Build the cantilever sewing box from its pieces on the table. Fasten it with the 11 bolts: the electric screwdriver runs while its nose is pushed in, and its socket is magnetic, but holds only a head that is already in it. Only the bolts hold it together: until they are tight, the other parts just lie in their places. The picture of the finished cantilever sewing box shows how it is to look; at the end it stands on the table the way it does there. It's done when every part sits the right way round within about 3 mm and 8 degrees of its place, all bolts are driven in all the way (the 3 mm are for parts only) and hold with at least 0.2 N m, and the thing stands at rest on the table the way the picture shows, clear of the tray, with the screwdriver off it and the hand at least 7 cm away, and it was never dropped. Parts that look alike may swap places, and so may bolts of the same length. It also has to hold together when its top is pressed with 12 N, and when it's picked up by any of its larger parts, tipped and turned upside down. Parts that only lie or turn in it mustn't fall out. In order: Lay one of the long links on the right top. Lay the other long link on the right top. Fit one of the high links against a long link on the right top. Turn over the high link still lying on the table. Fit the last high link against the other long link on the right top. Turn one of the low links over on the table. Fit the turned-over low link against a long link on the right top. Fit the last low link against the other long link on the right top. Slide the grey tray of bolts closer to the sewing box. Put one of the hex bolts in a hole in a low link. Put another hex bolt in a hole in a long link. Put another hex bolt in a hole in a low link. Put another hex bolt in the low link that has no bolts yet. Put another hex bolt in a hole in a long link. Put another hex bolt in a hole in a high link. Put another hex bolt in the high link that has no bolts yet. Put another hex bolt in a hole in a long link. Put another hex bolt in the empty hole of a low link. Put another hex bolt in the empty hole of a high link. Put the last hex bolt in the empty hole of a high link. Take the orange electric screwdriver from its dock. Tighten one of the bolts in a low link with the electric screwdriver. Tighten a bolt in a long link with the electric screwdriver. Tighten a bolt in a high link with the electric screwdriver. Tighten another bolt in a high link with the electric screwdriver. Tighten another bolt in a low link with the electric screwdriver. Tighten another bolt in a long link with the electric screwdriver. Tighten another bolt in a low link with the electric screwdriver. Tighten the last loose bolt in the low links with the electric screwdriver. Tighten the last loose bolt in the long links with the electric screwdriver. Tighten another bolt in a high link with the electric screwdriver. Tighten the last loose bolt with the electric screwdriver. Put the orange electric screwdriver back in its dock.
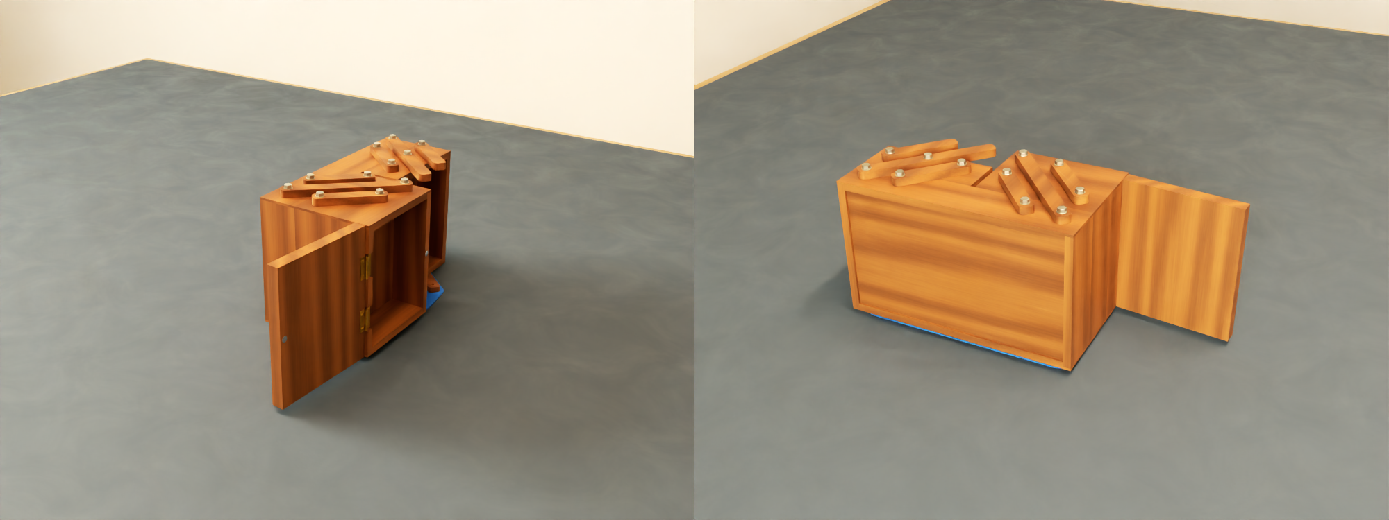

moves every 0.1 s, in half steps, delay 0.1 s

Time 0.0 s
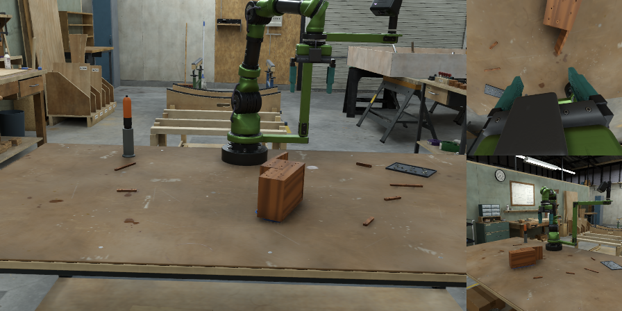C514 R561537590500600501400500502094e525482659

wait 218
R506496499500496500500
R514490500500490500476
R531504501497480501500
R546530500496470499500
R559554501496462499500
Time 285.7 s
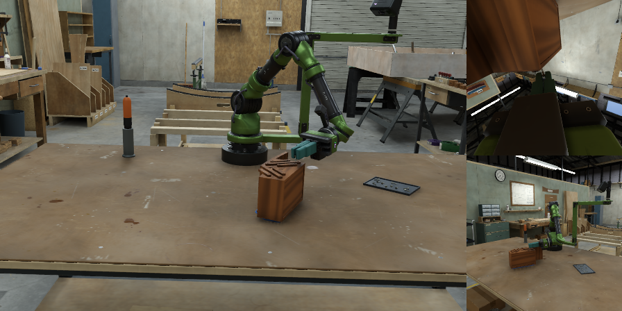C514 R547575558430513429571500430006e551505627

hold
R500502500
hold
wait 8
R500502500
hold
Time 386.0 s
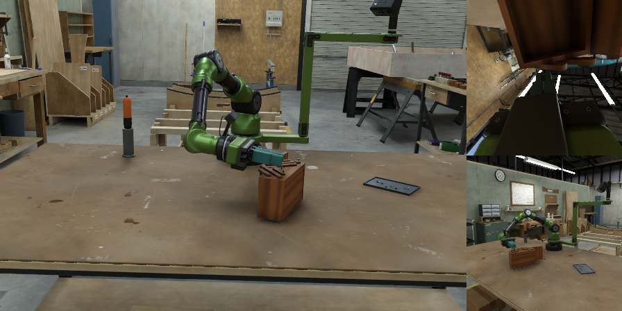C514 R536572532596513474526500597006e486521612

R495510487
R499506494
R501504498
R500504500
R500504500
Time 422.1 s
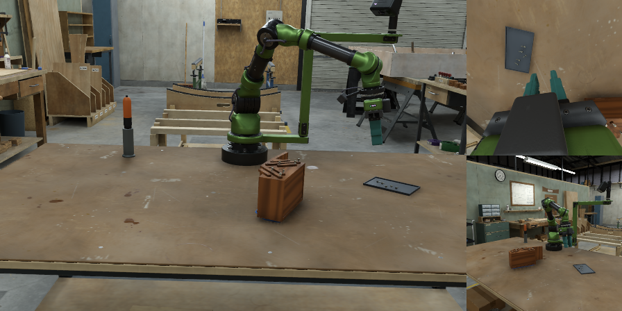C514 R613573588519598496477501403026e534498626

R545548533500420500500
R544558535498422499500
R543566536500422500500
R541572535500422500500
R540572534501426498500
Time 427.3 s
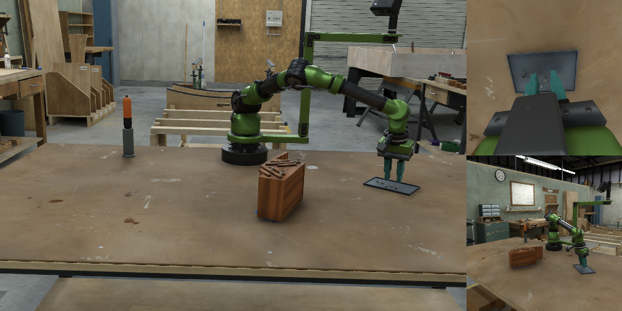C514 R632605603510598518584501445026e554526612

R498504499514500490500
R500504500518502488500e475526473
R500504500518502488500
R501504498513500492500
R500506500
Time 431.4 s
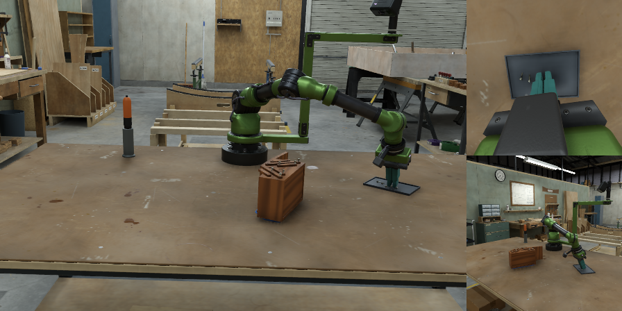C514 R632609603520593531583501445006e549533606

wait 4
R500502500
R500498500
R499494502500498500500
R502488508500490500500
R506486516500480500500
R510490524500472500500
R512498525500470500500
R508508520500476500500
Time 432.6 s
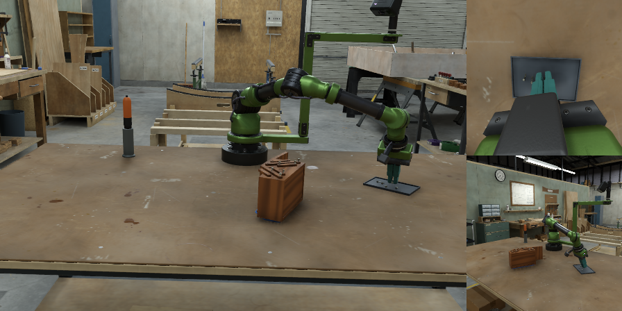C514 R633607606515593534590501456006e552533608

R505514513500484500500
R504512505
R502508501498498499515
R500504500498500499505
R500502500500500500500
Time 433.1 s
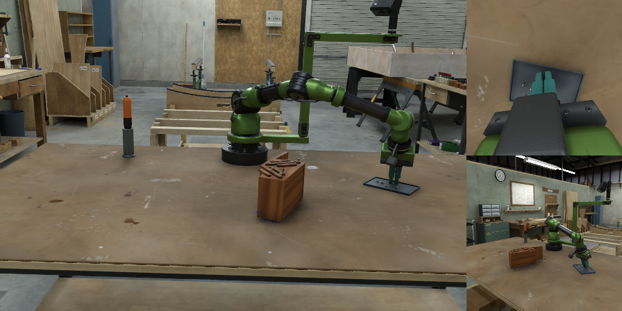C514 R634609609511593535595500468006e556535609

hold
hold
hold
R500500500
R500494500
R500488500497500501515
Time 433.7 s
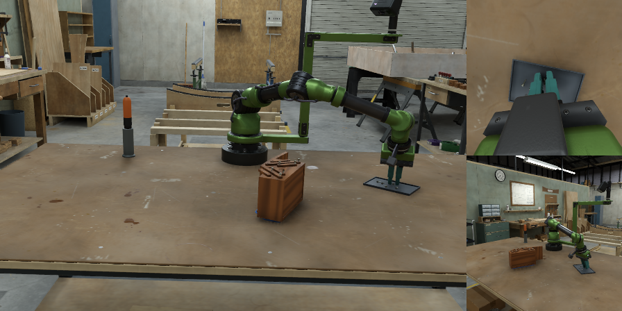C514 R634609609511593535595501468011e556536609

R499484494488500504500
R496486488476500508500
R494492484463500511500
R492498483458500515500
R495498482461500515500
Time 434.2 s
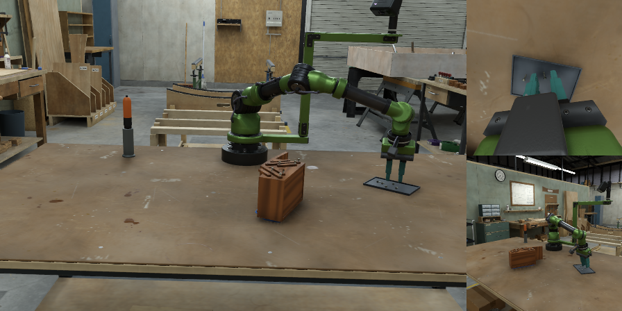C514 R633606606505599515595500468026e559527615

R496498485469500510500
R498500492482500505500
R499500497
hold
hold
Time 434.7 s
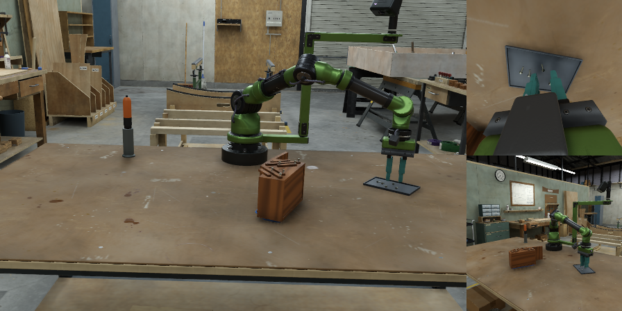C514 R633606604498600497595500468026e562523619

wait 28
R500500500500500500485
R500504500499498502500
R502510501499496502500
R502510501
R500508500
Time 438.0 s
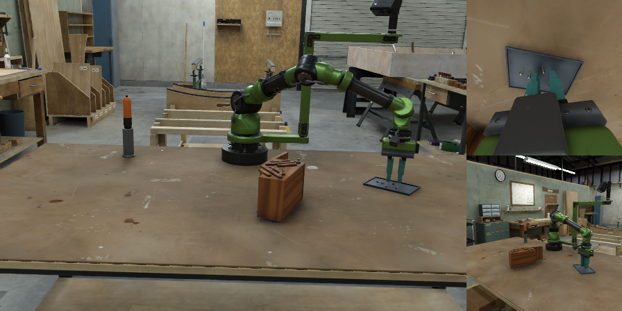C514 R633608604498600496595501470011e562524619

R498508499
R498510499
R498508499
R500508500
R500508500
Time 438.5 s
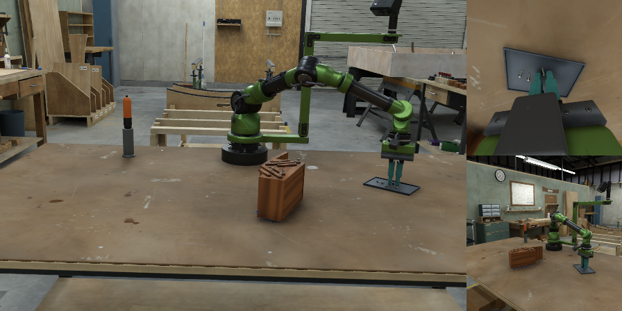C514 R633610604498600496595501470011e562525619

R500508500
hold
hold
R500504500500500500489
hold
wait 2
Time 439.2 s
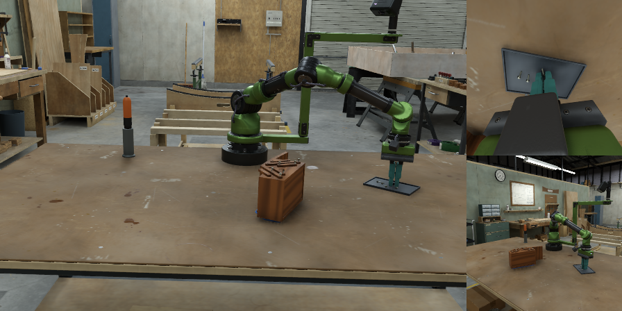C514 R633610604498600496595501470007e563525618

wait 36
R497498501
R497492501
R497478498e492492497
R494464494497502501500
R477460480488504504500
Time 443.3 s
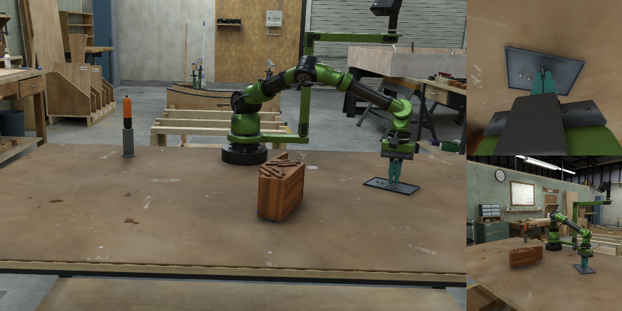C514 R632606604498600496595501469006e561523618

R457462466480508508500
R435466454473510511500
R420468446467512514500
R412468448464514514500
R409466453463514516500e470450526
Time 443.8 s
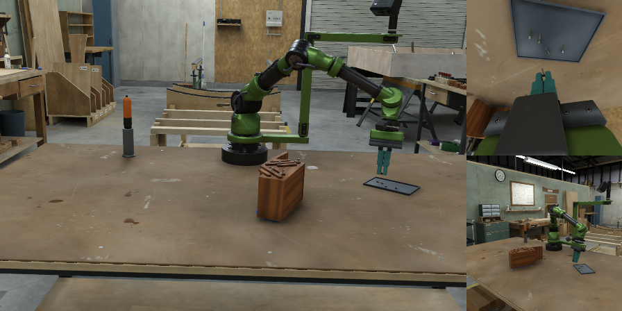C514 R615597592487595471592500460006e554510624

R407464456463514519500
R404464459462514520500
R403462461461516522500
R404462459461516522500
R405462455462516525500
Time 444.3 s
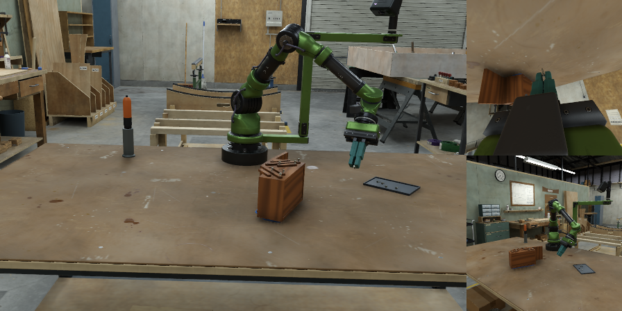C514 R589587581466575444585500448006e548499632

R405460451460516526500
R407458449459516528500
R409458448461516529500e510504500
R413460453463516530500
R414464459465516530500
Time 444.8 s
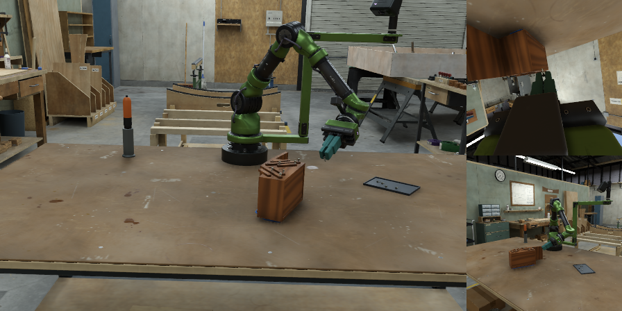C514 R567577569444544430578500437006e549498635

R422468469470514526500
R431474477475512522500
R450490485482508517500
R468508490489506512500
R483510496494504506500
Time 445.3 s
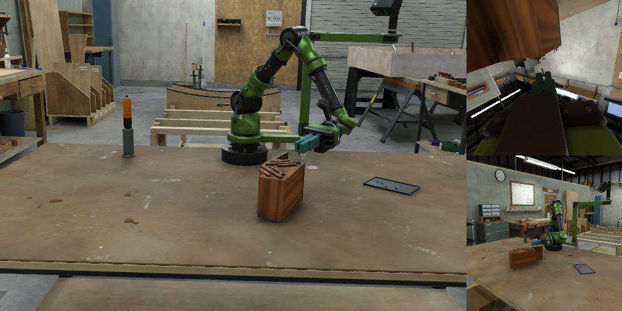C514 R549571562430515430571500429006e553501633

R496506499
R500502500500500500500
hold
R500500500
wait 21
R495500504
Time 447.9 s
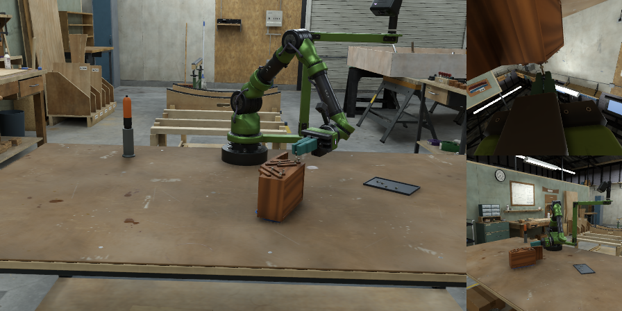C514 R548572562429512430570500429006e554503632

R489502512
R483502518
R482502519
R484506516
R487508513
